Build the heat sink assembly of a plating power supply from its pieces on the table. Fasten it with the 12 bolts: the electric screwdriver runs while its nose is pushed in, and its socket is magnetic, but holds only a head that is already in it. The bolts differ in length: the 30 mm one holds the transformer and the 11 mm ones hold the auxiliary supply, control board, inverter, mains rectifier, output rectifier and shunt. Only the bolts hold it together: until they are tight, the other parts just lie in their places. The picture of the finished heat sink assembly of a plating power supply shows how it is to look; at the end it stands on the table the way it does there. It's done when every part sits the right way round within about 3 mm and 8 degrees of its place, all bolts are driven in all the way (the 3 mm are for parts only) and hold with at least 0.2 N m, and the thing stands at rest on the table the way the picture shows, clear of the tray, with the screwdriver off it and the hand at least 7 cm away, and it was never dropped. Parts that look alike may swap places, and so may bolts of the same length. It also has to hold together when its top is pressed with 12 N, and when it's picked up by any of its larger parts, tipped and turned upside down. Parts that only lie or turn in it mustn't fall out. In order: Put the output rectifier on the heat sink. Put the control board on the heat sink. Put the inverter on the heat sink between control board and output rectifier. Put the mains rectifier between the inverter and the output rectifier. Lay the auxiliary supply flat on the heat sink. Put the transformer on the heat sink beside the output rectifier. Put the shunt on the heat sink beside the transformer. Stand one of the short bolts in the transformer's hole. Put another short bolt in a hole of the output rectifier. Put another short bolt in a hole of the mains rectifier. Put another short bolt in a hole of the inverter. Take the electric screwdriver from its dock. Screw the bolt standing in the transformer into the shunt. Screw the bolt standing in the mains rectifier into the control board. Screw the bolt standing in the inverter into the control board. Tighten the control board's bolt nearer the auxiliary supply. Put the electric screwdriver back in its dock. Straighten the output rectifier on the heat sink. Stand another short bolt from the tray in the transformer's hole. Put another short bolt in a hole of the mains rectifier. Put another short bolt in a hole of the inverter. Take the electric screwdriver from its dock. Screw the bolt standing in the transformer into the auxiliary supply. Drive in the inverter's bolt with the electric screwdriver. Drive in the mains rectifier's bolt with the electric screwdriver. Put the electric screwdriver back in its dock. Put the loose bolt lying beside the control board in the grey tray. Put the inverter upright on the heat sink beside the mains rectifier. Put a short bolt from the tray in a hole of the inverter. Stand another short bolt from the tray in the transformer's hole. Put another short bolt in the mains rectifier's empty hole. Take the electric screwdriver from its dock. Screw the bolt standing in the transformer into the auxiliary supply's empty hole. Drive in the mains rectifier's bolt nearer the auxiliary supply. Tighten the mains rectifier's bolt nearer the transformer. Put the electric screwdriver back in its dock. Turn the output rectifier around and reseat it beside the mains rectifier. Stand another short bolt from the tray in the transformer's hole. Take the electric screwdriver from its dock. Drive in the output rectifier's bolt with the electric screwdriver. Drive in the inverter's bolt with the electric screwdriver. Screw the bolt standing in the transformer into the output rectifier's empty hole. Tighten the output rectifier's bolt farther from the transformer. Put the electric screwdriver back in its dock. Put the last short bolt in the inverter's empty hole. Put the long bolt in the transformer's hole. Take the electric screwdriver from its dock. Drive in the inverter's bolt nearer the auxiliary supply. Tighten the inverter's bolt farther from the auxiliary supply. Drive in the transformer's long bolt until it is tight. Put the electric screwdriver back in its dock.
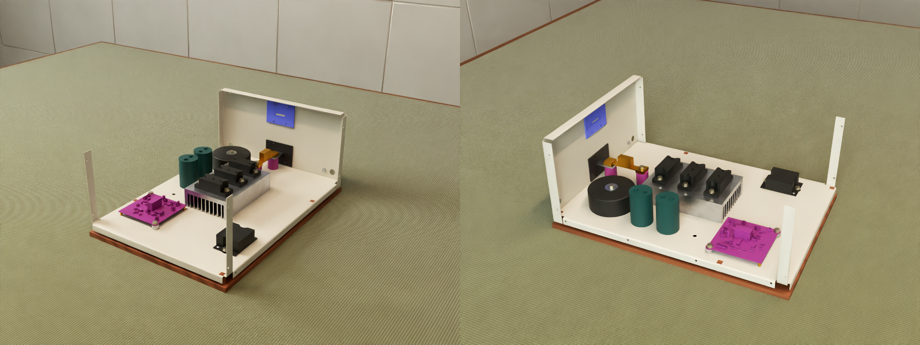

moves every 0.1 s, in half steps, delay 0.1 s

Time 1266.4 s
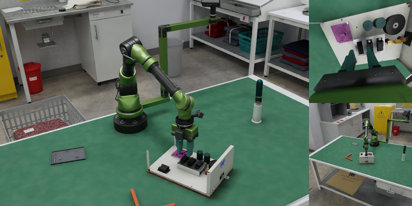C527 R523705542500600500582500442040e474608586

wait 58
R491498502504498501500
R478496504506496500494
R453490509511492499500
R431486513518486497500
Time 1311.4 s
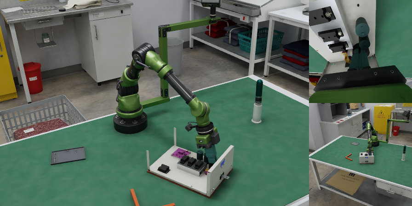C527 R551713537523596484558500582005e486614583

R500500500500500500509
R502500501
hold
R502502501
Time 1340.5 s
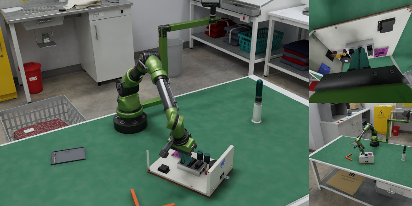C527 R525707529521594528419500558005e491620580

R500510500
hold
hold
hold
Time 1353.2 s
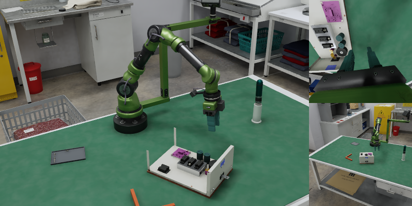C527 R555690565508600496549500587045e501604619

R526486531505536506500
R526486533505536506500e511506505
R527484535505536506505
R527484535505536504500e506504500
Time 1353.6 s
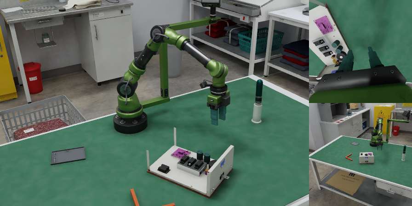C527 R561687572503600497570500571050e504605622

R527486535505536504500
R524486530507536504500e509506498
R526486533507536504505
R526486531506536502500
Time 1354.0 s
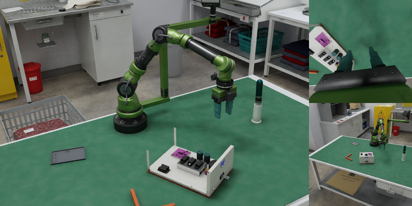C527 R566683579500600502587500549055e506607622

R528488533506536502500e509506498
R528486533508536502500
R528486533508536502505e507506496
R529486536506536500500
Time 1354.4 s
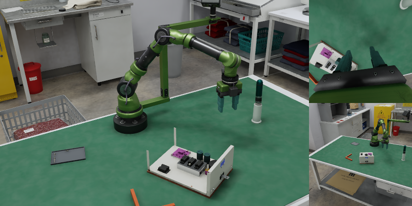C527 R573680587499600507597499524060e508608622

R529486536506536500500e505504497
R528486538508536500500
R528486533506536500500
R529486536506536500500e504504499
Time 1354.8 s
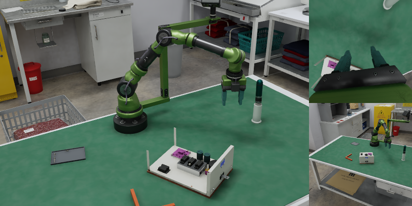C527 R579677594501599512600499497060e510610622

R529488534507534498500
R528486531507536498500
R529486536507536498500e502502501
R531486536507536498500
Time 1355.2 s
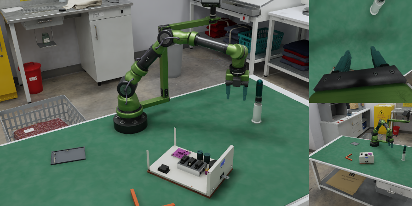C527 R585674602505599515596499471060e511610623

R530486532507536498500
R529486534506536495500e499498504
R528486531506536495500
R528484531506536495500e496496499
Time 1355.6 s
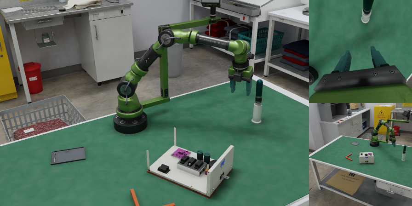C527 R591671609512598518585499447060e511611624

R530486532506536495500
R531484530506536493500e496496501
R530486532506536495500
R529486530504538495500e497498503
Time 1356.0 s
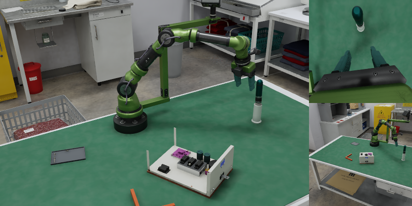C527 R598668616520596518567499426060e511610624

R529486534504536495500
R531482530504536493500e498498506
R530482532502536492500
R529484530502536492500e502500509
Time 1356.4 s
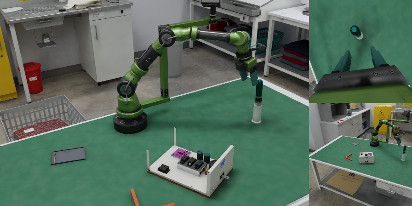C527 R605665622529595514545499411060e511610626

R530484532502536492500
R530486526502536494500e508506509
R525488526502532494500
R520492518501524496500e507506504
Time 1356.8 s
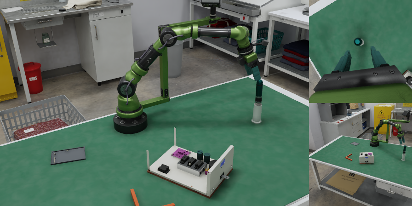C527 R611662629536593507520499402060e512611628

R512494514501514498500
R505498504501506498500
R501500502
R500500500
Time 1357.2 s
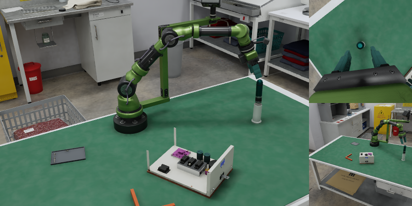C527 R613661631538592504511499401060e513612629

hold
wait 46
R502508501501500502500
R504518499501500504500e513512491
R510536501500502508500
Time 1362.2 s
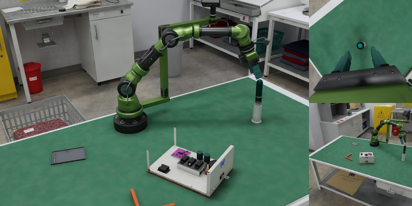C527 R613662631537593504511500401060e514612629

R516550503498502512491
R519562506499500516500e549552498
R518564501497498516484
R517560499498500514500e545560495
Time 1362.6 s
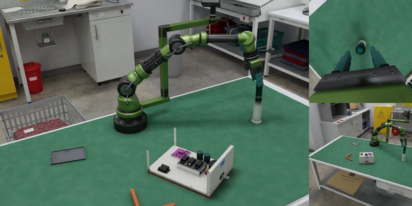C527 R617673632528596503511500401059e521620629

R514554502498500512500
R511546499499500510500
R508536502500500506500
R504524501501500504500
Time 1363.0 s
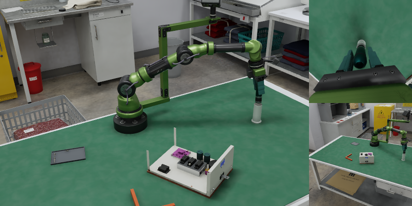C527 R619684632519598502511500401044e530632629

R502516501
hold
R501504498
hold
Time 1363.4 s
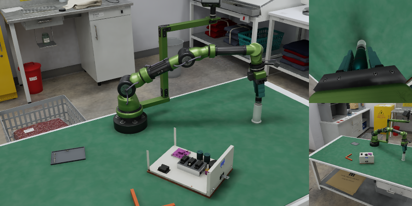C527 R620687632518598502511500401044e531635629

R500500500
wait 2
R500496500
R500494500
hold
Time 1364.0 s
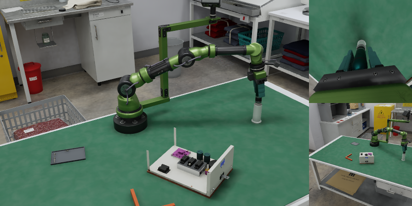C527 R620686632518598503511501401044e531635629

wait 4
R500500500500500500460
R500500500500500500460
R500500500500500500460
R500500500500500500462
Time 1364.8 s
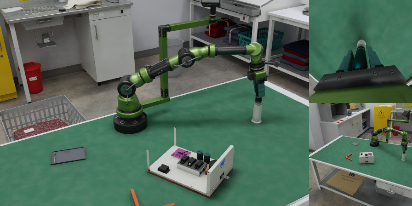C527 R620686632518598502511501401038e531635629

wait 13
R500498500
R498496499
R498490499
R498480499499500498500
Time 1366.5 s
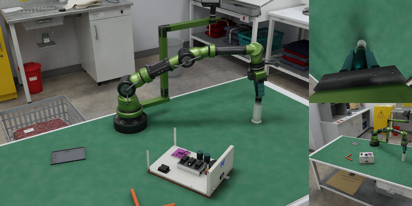C527 R620686632518598502511500401032e531635629

R496472501499500496500
R492458500500500492500
R488446498501500490500
R482436497502500486500
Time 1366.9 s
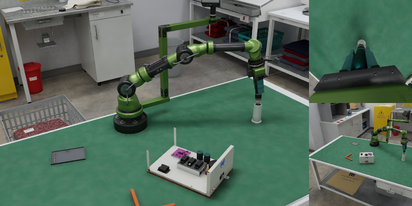C527 R619681632521598502511500401032e528630629

R478434496503500484500
R476432495503500484500
R475440494502500486500
R480454498502500488500
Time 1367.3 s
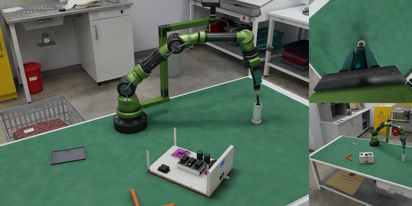C527 R615667631532595504511500401032e518617627

R488470498
R494486500501500498500
R498494499
hold
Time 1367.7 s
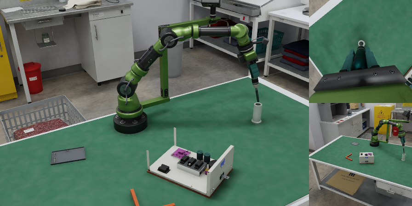C527 R611660630537593504511500401032e512611626

hold
hold
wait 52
R494500492
R487500479500504500500
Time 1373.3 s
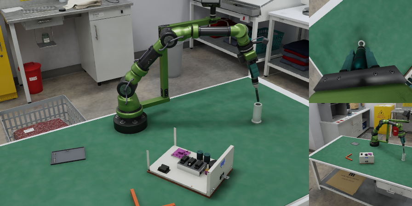C527 R611660630537593504511500401032e512611626

R477502460499508502500
R465504442501510504500
R455506426501512504500
R450506416501514504500
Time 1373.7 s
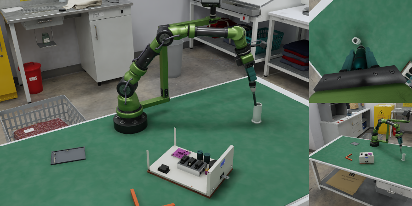C527 R606661621536593503505501400032e508608624

R447506413500514506500
R447506413502516507500
R447506413502516507500
R447504411500514506500
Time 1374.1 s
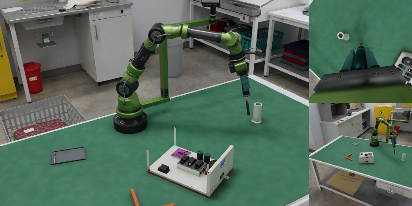C527 R594663602532595500494502400032e500604619

R447504411500514506500
R447504413500514506500
R445508412500516506500e481498473
R446508417500516506500
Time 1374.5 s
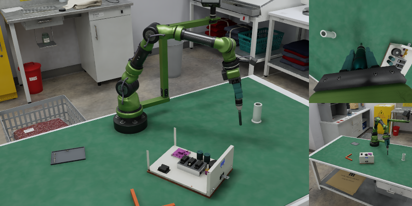C527 R583664583527596497483502401032e496602615

R446506417500514506500
R446506417502514507500
R447506413502516507500
R449506414500514506500
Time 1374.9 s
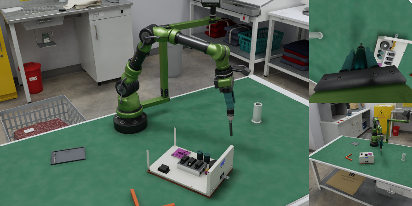C527 R571666565522597496472502404032e493602610

R449506414500514506500
R449508414500514506500
R451508419500514506500
R455506426501514504500
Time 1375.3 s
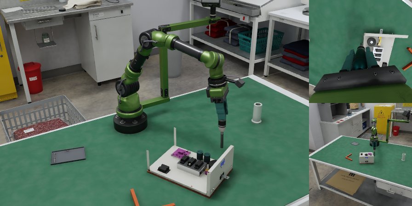C527 R560668546517598494462501407032e493605603

R467504444499510504500
R477502464499506502500
R488500484
R495498494
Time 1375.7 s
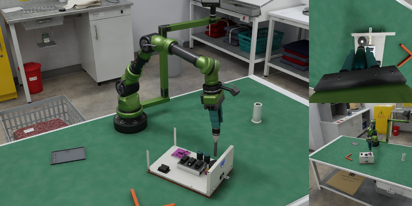C527 R554669536515599493456500410032e493608598

R500498500
hold
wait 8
R500502500
R502508499
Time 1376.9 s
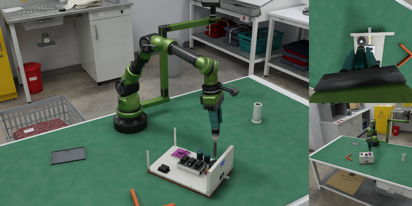C527 R553669535515599493456500410032e493608598

R503518497
R505526497
R504526499
R504518499
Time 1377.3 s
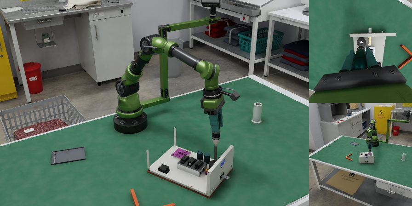C527 R554674535515599493456500410032e494609597

R502508499
R500502500
hold
R500498500
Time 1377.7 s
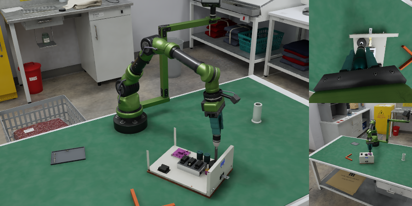C527 R555676535515599493456500410032e494609596

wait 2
R501498498
hold
R501498498
hold
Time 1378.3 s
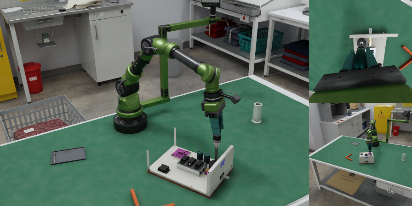C527 R555676534515599493456500410032e495609596

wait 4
R500502500
R500504500
R500506500
hold
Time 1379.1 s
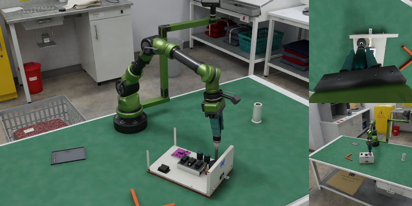C527 R555676534515599493456500410032e495609596

hold
hold
hold
hold
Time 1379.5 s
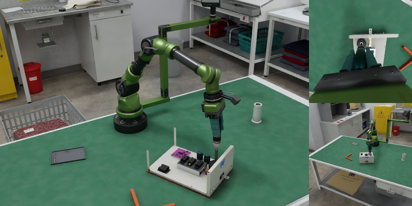C527 R555677534515599493456500410032e495609596

hold
hold
hold
R499502502
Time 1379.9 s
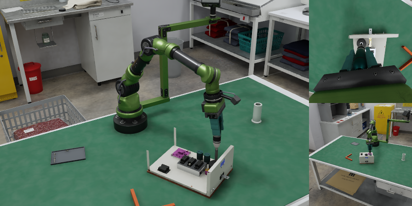C527 R555677534515599493456500410032e495609596

R499504502
R499506502
R499508502
hold
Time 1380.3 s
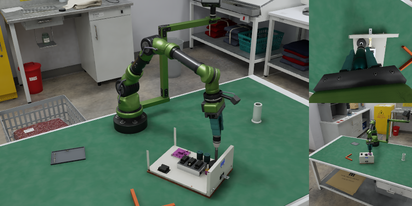C527 R555677535515599493456500410032e495609596

hold
hold
R500506500
hold
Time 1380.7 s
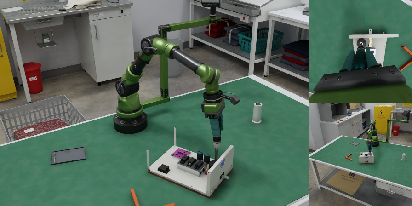C527 R555677535515599492456500410032e494609596

hold
hold
R499506502
hold
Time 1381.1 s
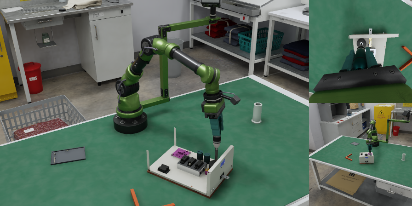C527 R555677535515599493456500410032e495609596

hold
hold
R498506501
R498506499
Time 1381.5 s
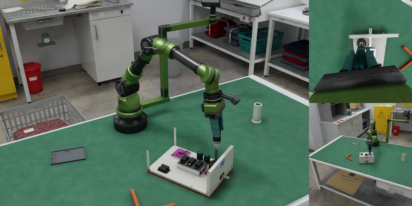C527 R555677535515599492456500410032e494609596

hold
R501506498
R502506501
hold
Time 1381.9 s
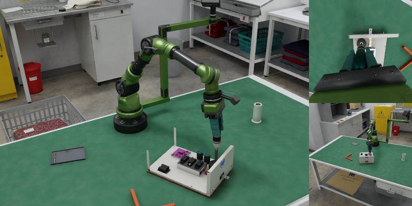C527 R555677534515599493456500410032e494609596

R501502502
hold
hold
hold
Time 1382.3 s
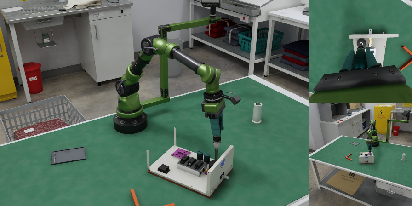C527 R555677535514599493456500410032e495609596

hold
hold
hold
hold
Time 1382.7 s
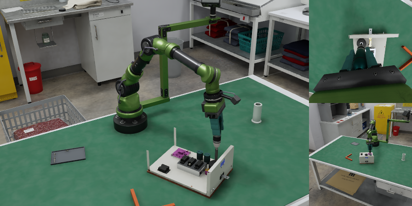C527 R555677535514599493456500410032e495609596

R500502500
R499500502
R499496502
R500490500
